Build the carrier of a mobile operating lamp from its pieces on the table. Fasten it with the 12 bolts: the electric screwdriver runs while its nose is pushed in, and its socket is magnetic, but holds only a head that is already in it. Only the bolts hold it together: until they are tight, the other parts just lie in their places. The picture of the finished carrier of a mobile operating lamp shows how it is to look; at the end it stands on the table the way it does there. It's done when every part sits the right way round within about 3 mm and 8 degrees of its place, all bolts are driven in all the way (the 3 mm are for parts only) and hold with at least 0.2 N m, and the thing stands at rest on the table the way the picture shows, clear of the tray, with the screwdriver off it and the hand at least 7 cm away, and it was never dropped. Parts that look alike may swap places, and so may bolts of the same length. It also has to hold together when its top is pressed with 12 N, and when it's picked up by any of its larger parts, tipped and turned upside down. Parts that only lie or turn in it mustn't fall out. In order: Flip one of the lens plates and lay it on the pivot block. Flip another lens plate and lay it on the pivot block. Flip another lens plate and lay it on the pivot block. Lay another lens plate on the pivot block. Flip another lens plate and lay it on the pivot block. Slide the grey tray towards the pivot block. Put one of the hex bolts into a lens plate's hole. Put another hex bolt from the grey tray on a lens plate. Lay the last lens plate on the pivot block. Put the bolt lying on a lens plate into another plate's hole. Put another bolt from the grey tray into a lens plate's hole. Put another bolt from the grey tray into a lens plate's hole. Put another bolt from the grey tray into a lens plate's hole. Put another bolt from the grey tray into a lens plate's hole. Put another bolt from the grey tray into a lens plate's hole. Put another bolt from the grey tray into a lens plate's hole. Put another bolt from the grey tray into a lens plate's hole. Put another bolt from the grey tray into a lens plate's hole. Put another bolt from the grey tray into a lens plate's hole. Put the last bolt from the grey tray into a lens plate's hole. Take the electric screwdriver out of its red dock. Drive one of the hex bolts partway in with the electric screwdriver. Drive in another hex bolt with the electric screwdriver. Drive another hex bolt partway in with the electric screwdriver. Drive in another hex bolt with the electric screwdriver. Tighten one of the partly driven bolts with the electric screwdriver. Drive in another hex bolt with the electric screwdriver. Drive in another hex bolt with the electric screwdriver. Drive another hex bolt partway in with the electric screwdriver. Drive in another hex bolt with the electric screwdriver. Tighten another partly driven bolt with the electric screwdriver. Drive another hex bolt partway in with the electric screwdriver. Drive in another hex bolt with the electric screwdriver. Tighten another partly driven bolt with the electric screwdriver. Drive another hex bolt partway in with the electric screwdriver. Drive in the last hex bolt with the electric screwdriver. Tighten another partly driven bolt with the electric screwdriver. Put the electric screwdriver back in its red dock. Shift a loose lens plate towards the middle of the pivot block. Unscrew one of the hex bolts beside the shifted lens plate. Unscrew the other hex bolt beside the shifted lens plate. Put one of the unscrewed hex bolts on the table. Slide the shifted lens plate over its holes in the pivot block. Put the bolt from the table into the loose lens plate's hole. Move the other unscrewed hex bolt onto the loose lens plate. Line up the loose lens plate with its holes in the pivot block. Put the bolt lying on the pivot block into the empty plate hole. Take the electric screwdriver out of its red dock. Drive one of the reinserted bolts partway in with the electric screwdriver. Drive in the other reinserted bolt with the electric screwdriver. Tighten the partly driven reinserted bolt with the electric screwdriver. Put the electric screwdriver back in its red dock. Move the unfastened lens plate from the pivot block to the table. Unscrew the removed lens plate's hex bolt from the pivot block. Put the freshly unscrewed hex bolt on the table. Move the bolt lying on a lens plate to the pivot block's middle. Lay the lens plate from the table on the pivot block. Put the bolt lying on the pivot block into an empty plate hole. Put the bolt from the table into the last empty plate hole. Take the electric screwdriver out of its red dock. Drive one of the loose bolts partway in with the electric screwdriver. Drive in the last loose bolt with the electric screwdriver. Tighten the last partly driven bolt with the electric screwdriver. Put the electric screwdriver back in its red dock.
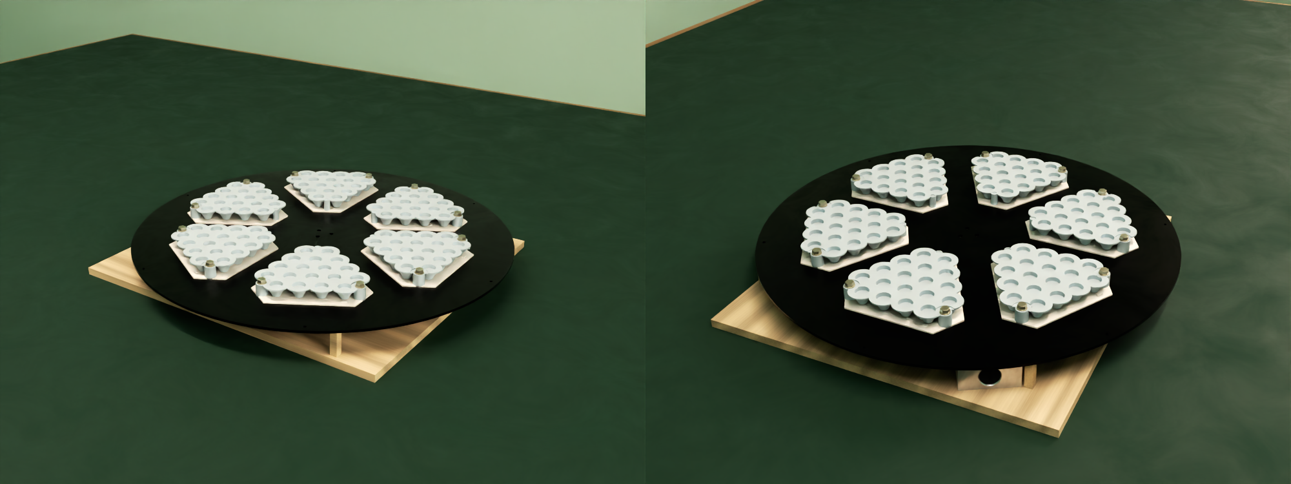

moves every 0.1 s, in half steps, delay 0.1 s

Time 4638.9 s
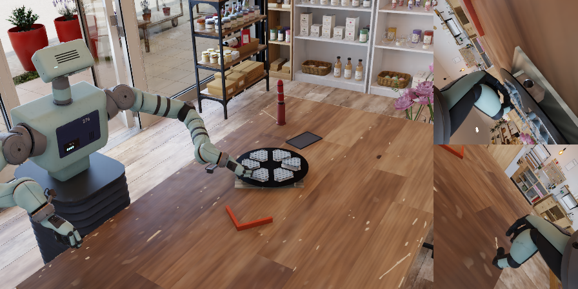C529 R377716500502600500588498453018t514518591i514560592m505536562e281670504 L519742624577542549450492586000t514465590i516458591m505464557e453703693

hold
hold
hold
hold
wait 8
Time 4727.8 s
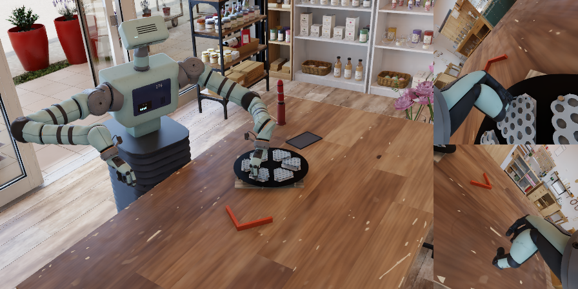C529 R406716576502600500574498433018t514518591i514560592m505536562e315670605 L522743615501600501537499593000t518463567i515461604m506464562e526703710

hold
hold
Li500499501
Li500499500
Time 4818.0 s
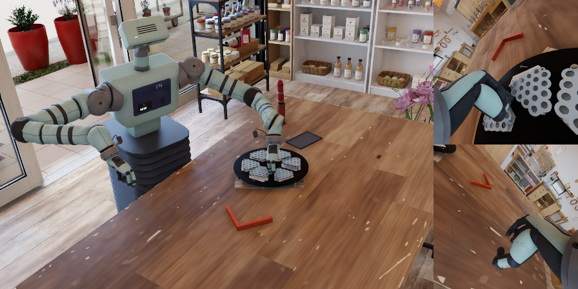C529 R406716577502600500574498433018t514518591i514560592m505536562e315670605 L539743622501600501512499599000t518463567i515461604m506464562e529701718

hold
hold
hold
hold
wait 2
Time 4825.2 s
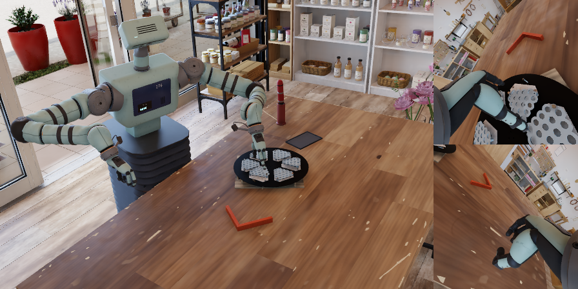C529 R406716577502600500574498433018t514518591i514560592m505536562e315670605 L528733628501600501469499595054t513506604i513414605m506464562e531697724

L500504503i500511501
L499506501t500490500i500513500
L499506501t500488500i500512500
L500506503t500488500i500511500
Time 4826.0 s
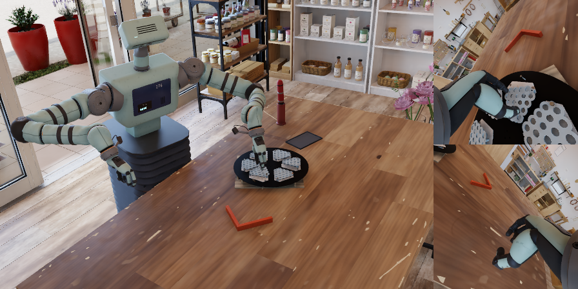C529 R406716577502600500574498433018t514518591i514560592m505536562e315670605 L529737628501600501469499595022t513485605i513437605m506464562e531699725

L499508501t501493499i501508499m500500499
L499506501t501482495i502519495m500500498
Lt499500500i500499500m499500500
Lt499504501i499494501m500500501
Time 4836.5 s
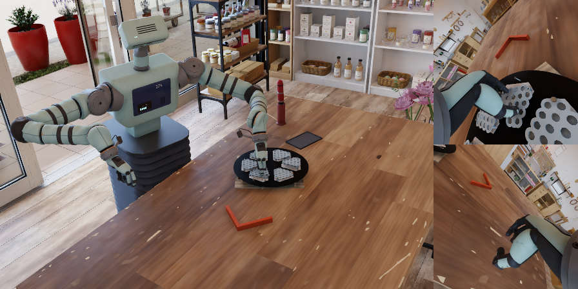C529 R406716577502600500574498433018t514518591i514560592m505536562e315670605 L529741624501600501490499599021t513484605i513437605m506464562e530700722

Li500501500
hold
Lt500498500
Li500501500
hold
Li500502500
hold
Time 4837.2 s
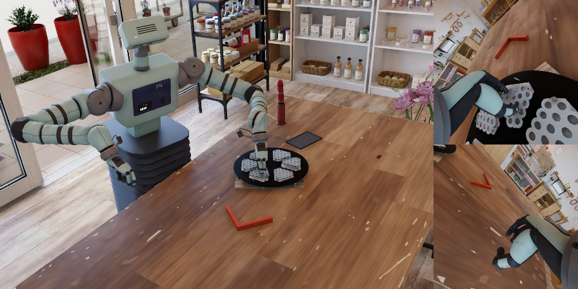C529 R406716577502600500574498433018t514518591i514560592m505536562e315670605 L529741624501600501490499600018t513481605i513438605m506464562e530700722

Li500502500
Li500502500
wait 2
Lt500501500
hold
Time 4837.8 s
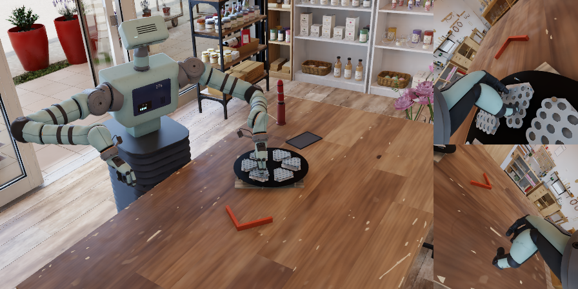C529 R406716577502600500574498433018t514518591i514560592m505536562e315670605 L529741624501600501490499600017t513481605i513440605m506464562e530700722

hold
hold
hold
hold
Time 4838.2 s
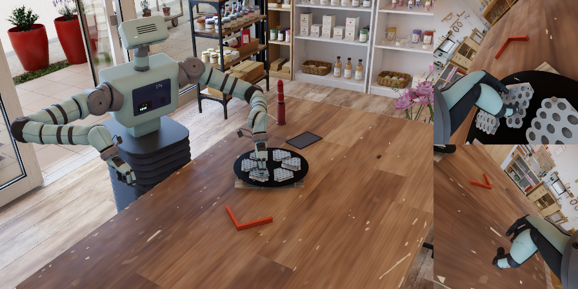C529 R406716577502600500574498433018t514518591i514560592m505536562e315670605 L529741624501600501490499600017t513482605i513440605m506464562e530700722

hold
hold
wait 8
Li501500500
hold
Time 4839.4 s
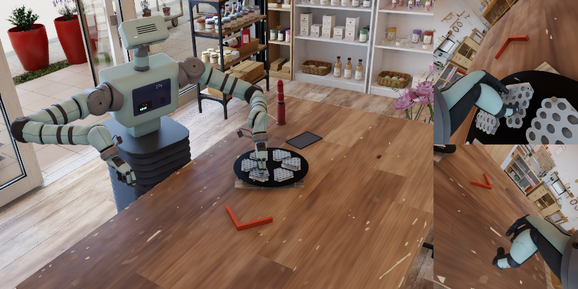C529 R406716577502600500574498433018t514518591i514560592m505536562e315670605 L529741624501600501490499600017t513482605i513440605m506464562e530700722

hold
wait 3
Li499499500
hold
hold
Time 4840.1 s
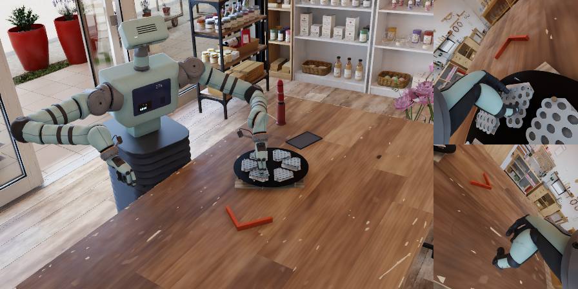C529 R406716577502600500574498433018t514518591i514560592m505536562e315670605 L529741624501600501490499600018t513482605i513440605m506464562e530700722

hold
hold
hold
hold
L499496501
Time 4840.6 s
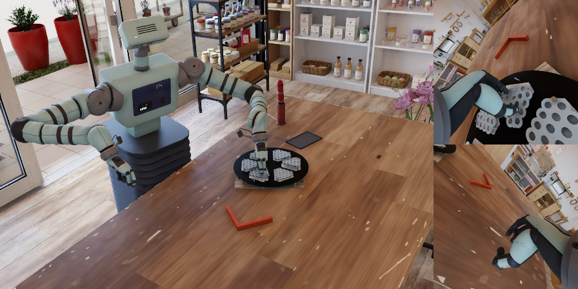C529 R406716577502600500574498433018t514518591i514560592m505536562e315670605 L529741624501600501490499600018t513482605i513439605m506464562e530700722

L500490500t500501499
L501484501t500500499
L500478503t501500500
L499472501t500500501
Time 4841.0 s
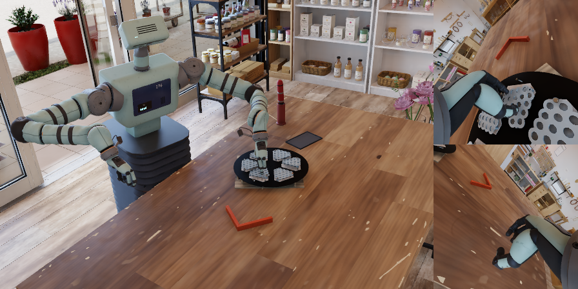C529 R406716576502600500574498433018t514518591i514560592m505536562e315670605 L529739624501600501490499600018t513482604i512439605m506464563e531699722

L499470501500498500500
L500472503499492499500
L501480501499482499500
L500490503500474500500
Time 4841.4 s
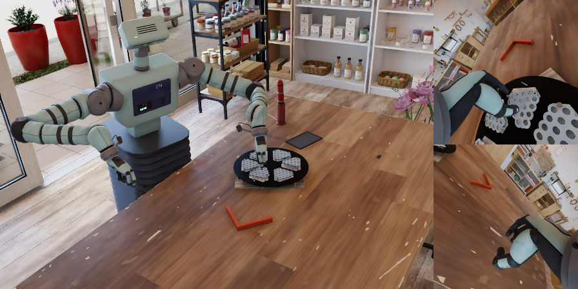C529 R406716577502600500574498433018t514518591i514560592m505536562e315670605 L529733624501600501483500599018t513482605i512439605m506464563e531696722

L499496501499470501500
L499498501497468500500
L500500503497466500500
L500498503497468500500
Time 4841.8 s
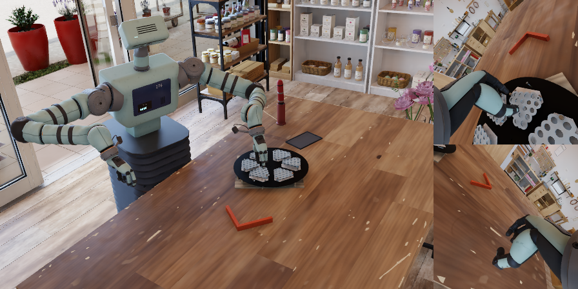C529 R406716577502600500574498433018t514518591i514560592m505536562e315670605 L529733624501600499459501591018t513482605i512439605m506464563e531698721

L500496503499474499500
L500496503500482500500
L500498503500492500500
hold
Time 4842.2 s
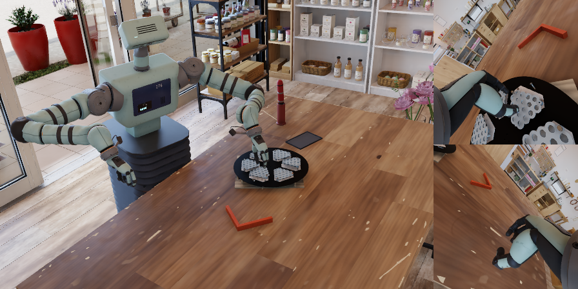C529 R406716576502600500574498433018t514518591i514560592m505536562e315670605 L530733624501600499447502585018t513482605i512439605m506464563e530699719

hold
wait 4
Lt500504500i501495501m499499505
Lt500513501i502485502m499495521
Lt500523500i501478500m497475538
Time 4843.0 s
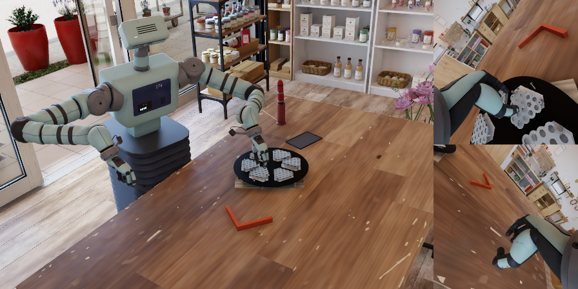C529 R406716577502600500574498433018t514518591i514560592m505536562e315670605 L530733624501600499447502585025t513486605i513433607m505464569e530699719

Lt500524498i502478498m498456536
Lt500517497i504486497m499455522
Lm501468506
Lm501484500
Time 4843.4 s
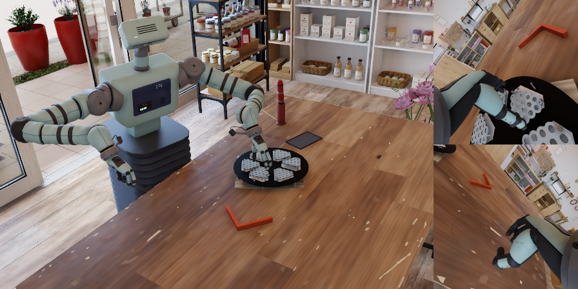C529 R406716576502600500574498433018t514518591i514560592m505536562e315670605 L530733624501600499447502585081t513509604i517413605m503418606e530699719

hold
hold
hold
Lm500499500
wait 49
Lt500496501i500501500m500501500
L499498501t500495501
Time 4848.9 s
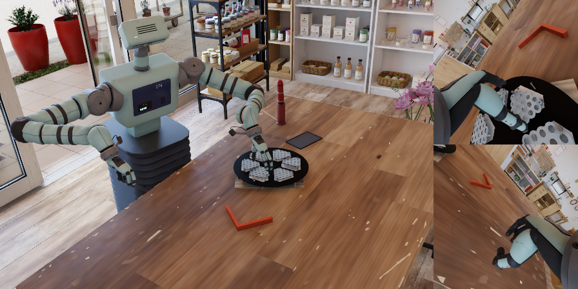C529 R406716577502600500574498433018t514518591i514560592m505536562e315670605 L530733624501600499447502585081t513510603i518413605m504410605e530699719

L499502501t500497501i500501500m500504500
L499506501
L499510501
L497512503501498499500
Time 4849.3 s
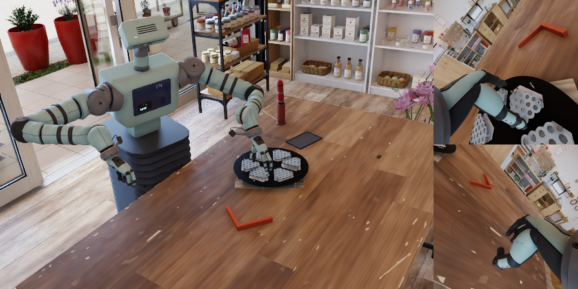C529 R406716577502600500574498433018t514518591i514560592m505536562e315670605 L530735624501600499447502585079t513507604i517418606m504414605e530700719

L496510501
L499510501500500500500
L499512504
L497510503
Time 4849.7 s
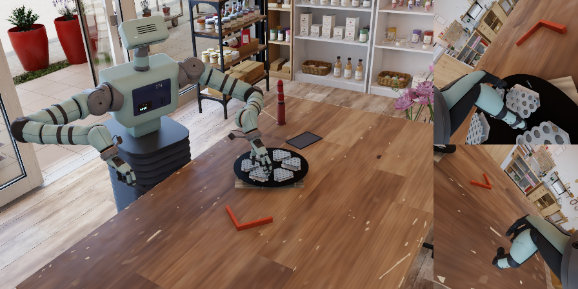C529 R406716576502600500574498433018t514518591i514560592m505536562e315670605 L529738624502600500447501584079t513507604i517418606m504414605e529701719

L499506501
L500504503
hold
hold
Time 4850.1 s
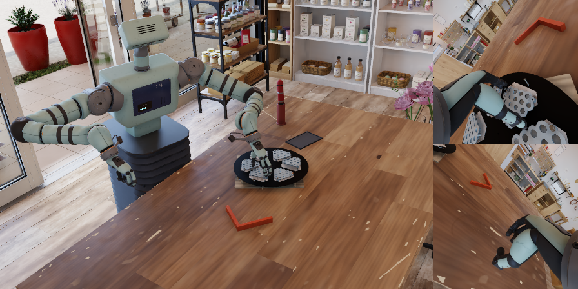C529 R406716576502600500574498433018t514518591i514560592m505536562e315670605 L529740624501600500447501585079t513507604i517418606m504414605e529702719

L499496501
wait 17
L500498503
hold
L501500504
L501500504
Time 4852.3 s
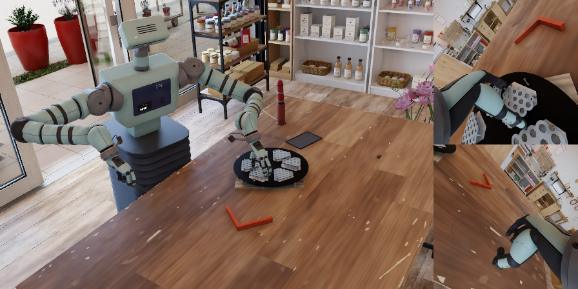C529 R406716576502600500574498433018t514518591i514560592m505536562e315670605 L529740625501600500447501585079t513507604i517418606m504414605e529702720

L501500504
L500500503
L500502503
L500502500
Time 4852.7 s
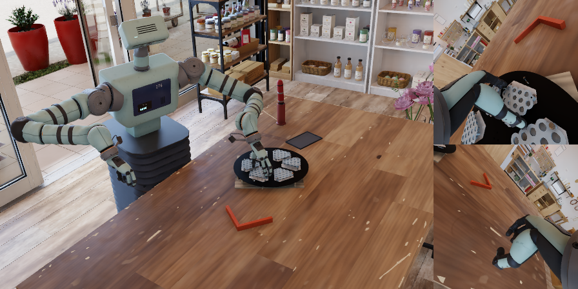C529 R406716577502600500574498433018t514518591i514560592m505536562e315670605 L529741625502600500447501584079t513507604i517418606m504414605e529702720

L500502500
hold
hold
hold
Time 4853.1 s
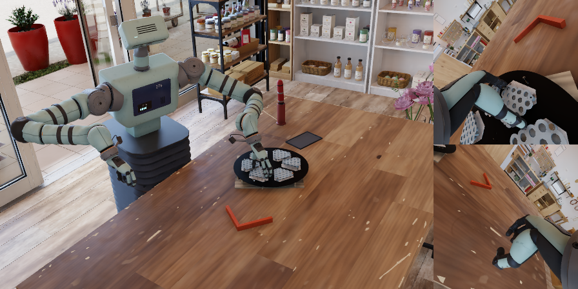C529 R406716577502600500574498433018t514518591i514560592m505536562e315670605 L529742625501600500446501584079t513507604i517418606m504414605e528703720

hold
hold
hold
hold
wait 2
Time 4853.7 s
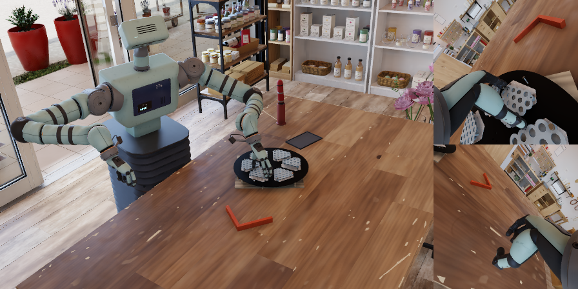C529 R406716577502600500574498433018t514518591i514560592m505536562e315670605 L529742625501600500447501585079t513507604i517418606m504414605e528703720

hold
Lt500499500
hold
hold
hold
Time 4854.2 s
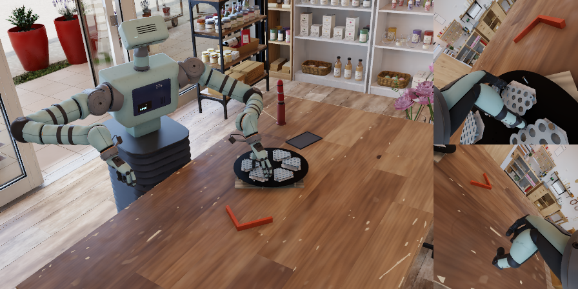C529 R406716577502600500574498433018t514518591i514560592m505536562e315670605 L529742625501600500447501585079t512507604i517418606m504414605e528703720

hold
hold
Lt501499500
hold
Lt501498500
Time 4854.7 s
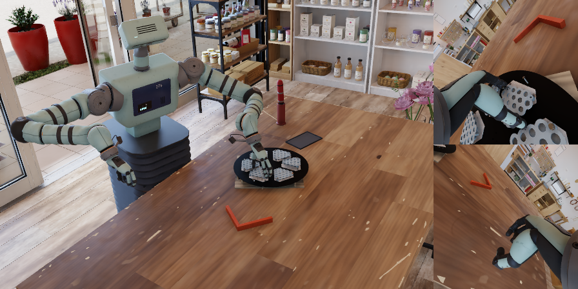C529 R406716577502600500574498433018t514518591i514560592m505536562e315670605 L529742625501600500447501585079t513507604i517418606m504414605e528703720

hold
Lt501497500
Lt501495501
hold
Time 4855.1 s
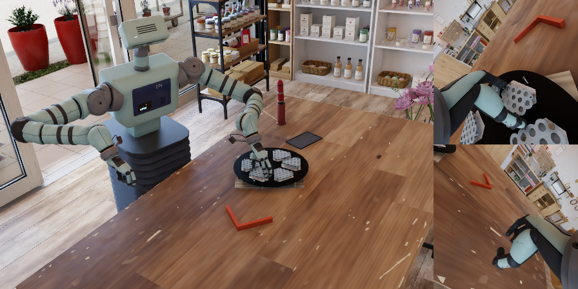C529 R406716577502600500574498433018t514518591i514560592m505536562e315670605 L529742625501600500447501585078t513506604i517418606m504414605e528703720

Lt500499501
Lt499503500
hold
hold
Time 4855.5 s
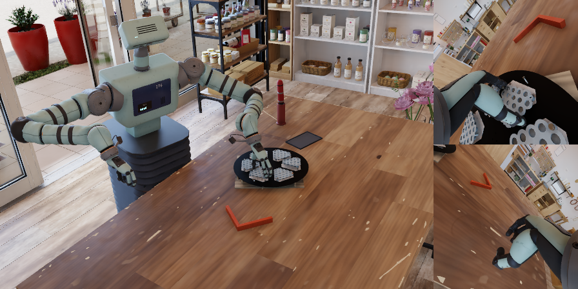C529 R406716577502600500574498433018t514518591i514560592m505536562e315670605 L529742625501600500447501585077t513506604i517418606m504414605e528703720

hold
Lt500501500
hold
Lt500502500
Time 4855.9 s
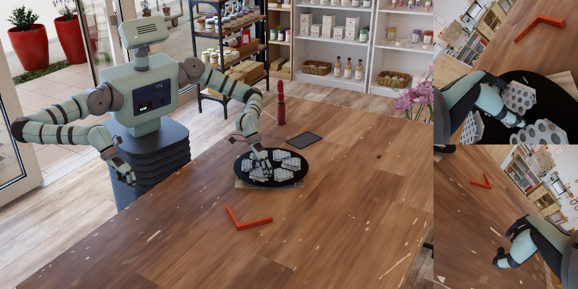C529 R406716576502600500574498433018t514518591i514560592m505536562e315670605 L529742625501600500447501584077t513506605i517418606m504414605e528703720

hold
hold
hold
Lt499503499
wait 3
L500496503
Lt499503499
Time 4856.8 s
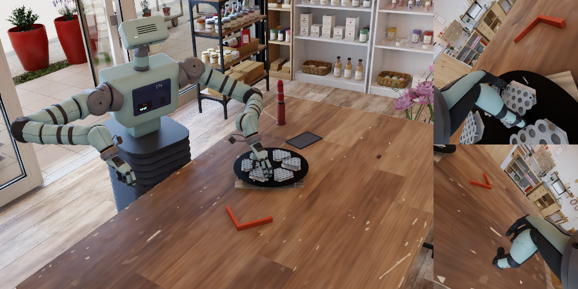C529 R406716576502600500574498433018t514518591i514560592m505536562e315670605 L529742625501600500447501584078t513506605i517417606m504414605e528703720

hold
hold
Lt499504498
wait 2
Lt500502499
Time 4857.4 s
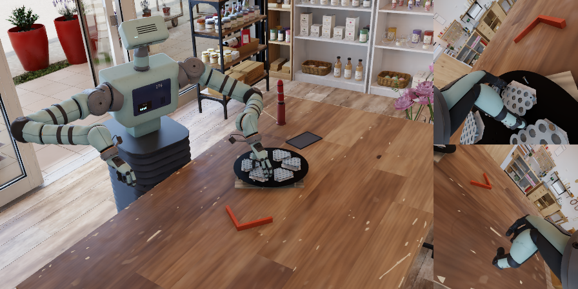C529 R406716576502600500574498433018t514518591i514560592m505536562e315670605 L529742625501600500446501584079t513507603i517417606m504414605e528703720

Lt500501500
Lt500499500
Lt500498501
hold
Lt500500501
hold
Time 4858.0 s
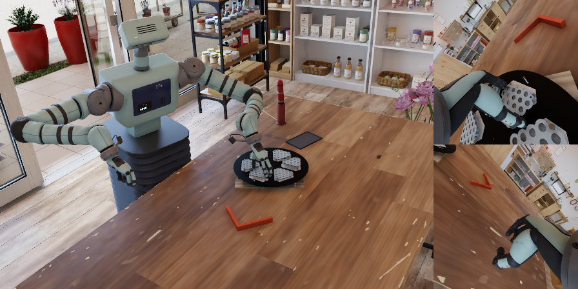C529 R406716577502600500574498433018t514518591i514560592m505536562e315670605 L529742625501600500447501584078t513506604i517417606m504414605e528703720

Lt500501500
L499496501
hold
hold
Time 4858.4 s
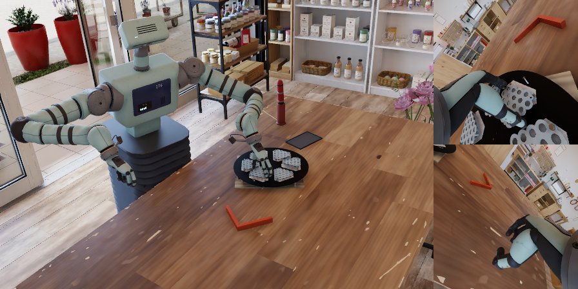C529 R406716577502600500574498433018t514518591i514560592m505536562e315670605 L529742625501600500447501584078t513506604i517417606m504414605e528703720

Lt500501500
hold
Lt500499500i500499499m500502500
Lt500496501
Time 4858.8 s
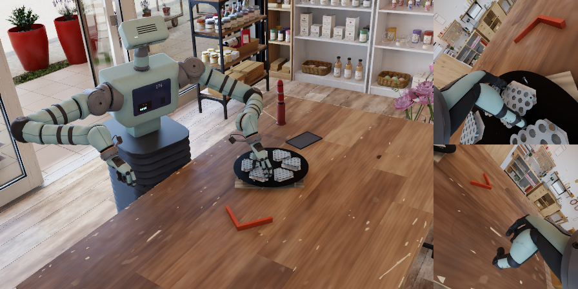C529 R406716576502600500574498433018t514518591i514560592m505536562e315670605 L529742625501600500447501585078t513506605i517417606m504415605e528703720

Lt500487502i500504501m500504500
Lt500478502i500510502m500507501
Lt501478501i500510502m500507501
Lt500509498i501494498m500498500
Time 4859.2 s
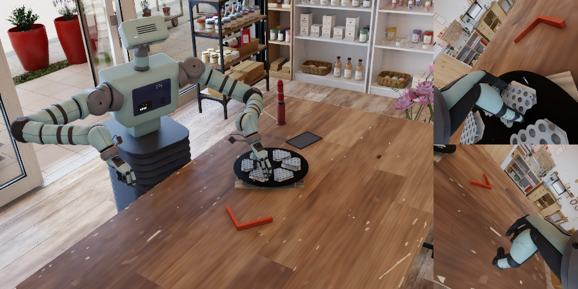C529 R406716577502600500574498433018t514518591i514560592m505536562e315670605 L529741625502600499447501585058t513492607i517424608m504420606e529702720

Lt500516497i500490496m500496499
L500500500t500518496i500489496m500495499
Lt500508498i500495498m500498499
Lt500501500i500499500
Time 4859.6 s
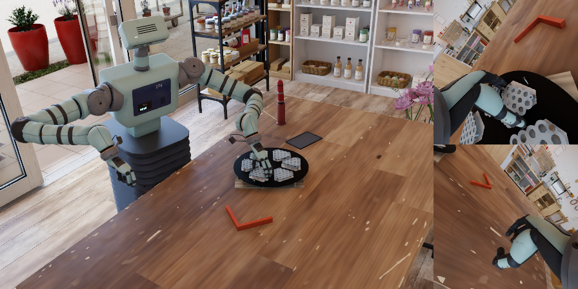C529 R406716576502600500574498433018t514518591i514560592m505536562e315670605 L529742624501600500447501584080t513507604i518414604m503415605e528703719

Lt500498501i500502501m500501500
hold
L500496503
L500494503
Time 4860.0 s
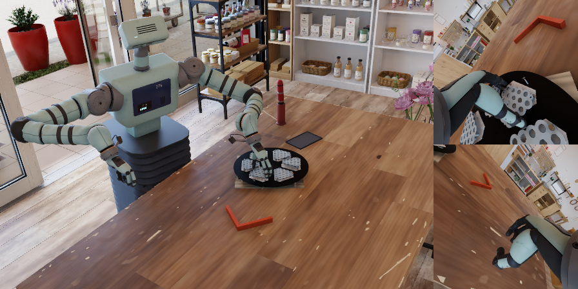C529 R406716577502600500574498433018t514518591i514560592m505536562e315670605 L529742625501600500447501585077t512506605i518416605m503416605e528703720

hold
L500496503
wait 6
L499498501
L499500501
L500500503
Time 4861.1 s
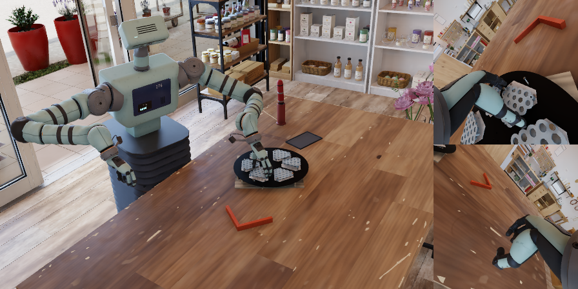C529 R406716577502600500574498433018t514518591i514560592m505536562e315670605 L529741625501600500447501584076t512505605i518416605m503416605e528703720

L500500503
L500500503
L500500503
L499500501
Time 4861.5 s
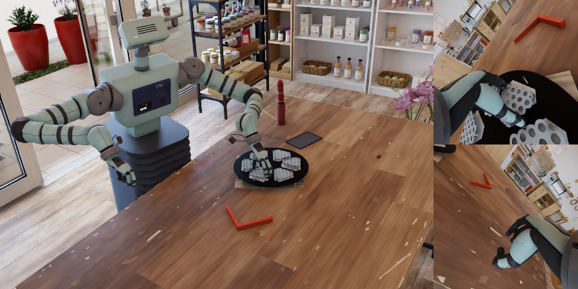C529 R406716577502600500574498433018t514518591i514560592m505536562e315670605 L529742625501600500447501584076t513505605i518416605m503416605e528703720

L499502501
hold
L500500503
L500500503
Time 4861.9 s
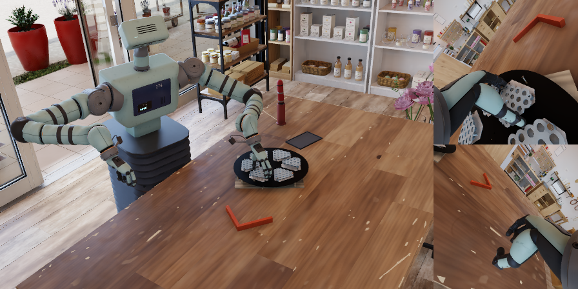C529 R406716576502600500574498433018t514518591i514560592m505536562e315670605 L529743625501600500447501584076t513505605i518416605m503416605e528703720

L501500501
L500500503t500500499
L500500503
L500500503
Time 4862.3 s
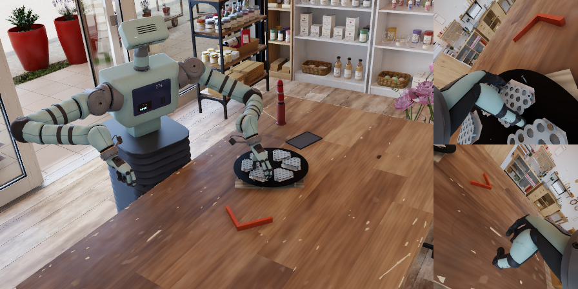C529 R406716577502600500574498433018t514518591i514560592m505536562e315670605 L529744625501600500447501585076t513505605i518416605m503416605e528704720

L500502503t500501500
L500502503
L497502503
L500496503
